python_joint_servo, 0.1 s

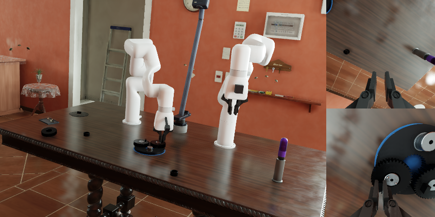R joints 40 19 14 123 -9 39 19, 355 62 60, 1 -1 -100, 65 -76 1, 8. L joints 52 -17 -61 109 -15 80 26, 479 468 320, 0 -1 -100, -52 85 -1, 17. Camera 1949 877 649, -86 -45 -23, -48 88 9
right.servo_j([0.691, 0.337, 0.243, 2.149, -0.149, 0.678, 0.331])
right.gripper.move(0.008)
left.servo_j([0.903, -0.305, -1.067, 1.908, -0.269, 1.391, 0.452])
left.gripper.move(0.017)

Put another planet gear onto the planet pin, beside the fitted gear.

right.servo_j([0.706, 0.340, 0.228, 2.143, -0.140, 0.680, 0.420])
right.gripper.move(0.000)
left.servo_j([0.903, -0.303, -1.067, 1.907, -0.269, 1.392, 0.453])
